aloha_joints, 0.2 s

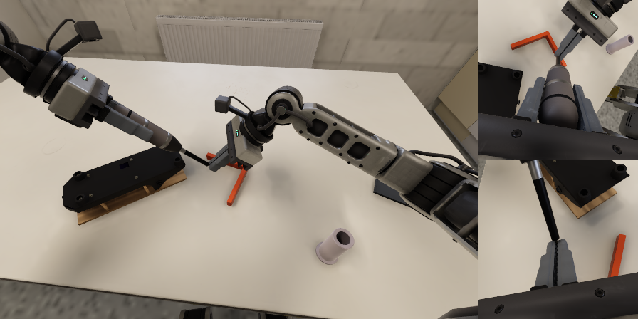R joints 47 28 -56 102 -102 70 -35, 422 17 109, 0 67 -74, 100 1 1, 2. L joints 59 54 -46 110 -76 81 -14, 418 136 234, 2 -65 -76, -91 -33 26, 35. Torso joints 378. Base. Head -6 50. Camera 117 -8 487, 64 -7 -77, -10 -99 0
[1.029, 0.937, -0.803, 1.924, -1.329, 1.412, -0.251, 0.32, 0.827, 0.495, -0.973, 1.779, -1.782, 1.217, -0.604, 0.02, 0.378, 0.000, 0.000, 0.000, -0.104, 0.873]

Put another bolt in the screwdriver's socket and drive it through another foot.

[1.030, 0.937, -0.804, 1.924, -1.325, 1.416, -0.253, 0.23, 0.826, 0.495, -0.971, 1.781, -1.780, 1.214, -0.604, 0.00, 0.379, 0.000, 0.000, 0.000, -0.104, 0.873]
